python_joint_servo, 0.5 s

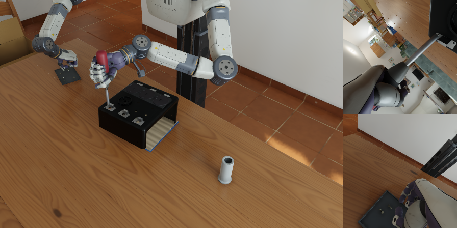R joints 70 40 -98 66 -83 101 36, 481 -341 786, -2 -17 -99, -100 8 1, 2, tips 18 34 106, 19 60 108, 6 43 74, -10 40 66, -21 39 60. L joints 36 38 -46 114 -9 -54 -38, 655 190 1035, 87 50 -5, -48 86 20, 0, tips 36 -57 106, 19 -34 73, 5 -35 74, -9 -30 72, -21 -28 70. Torso joints 706. Base. Camera 1078 919 1611, -55 -50 -66, -67 74 0
right.servo_j([1.228, 0.689, -1.711, 1.159, -1.450, 1.768, 0.624])
right.gripper.move(0.002)
right.move_thumb(0.018, 0.034, 0.106)
right.move_index(0.019, 0.060, 0.108)
right.move_middle(0.006, 0.043, 0.074)
right.move_ring(-0.010, 0.040, 0.066)
right.move_little(-0.021, 0.039, 0.060)
left.servo_j([0.637, 0.657, -0.801, 1.996, -0.159, -0.950, -0.668])
left.gripper.move(0.000)
left.move_thumb(0.036, -0.057, 0.106)
left.move_index(0.019, -0.034, 0.073)
left.move_middle(0.005, -0.035, 0.074)
left.move_ring(-0.009, -0.030, 0.072)
left.move_little(-0.021, -0.028, 0.070)
torso.move(0.706)
base.move(0.000, 0.000, 0.000)

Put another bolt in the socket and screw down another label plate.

right.servo_j([1.229, 0.691, -1.710, 1.162, -1.450, 1.768, 0.625])
right.move_ring(-0.010, 0.041, 0.066)
left.servo_j([0.630, 0.663, -0.797, 2.010, -0.161, -0.956, -0.665])
left.move_thumb(0.035, -0.070, 0.098)
left.move_index(0.020, -0.043, 0.056)
left.move_middle(0.006, -0.043, 0.051)
left.move_ring(-0.011, -0.041, 0.047)
left.move_little(-0.022, -0.041, 0.044)
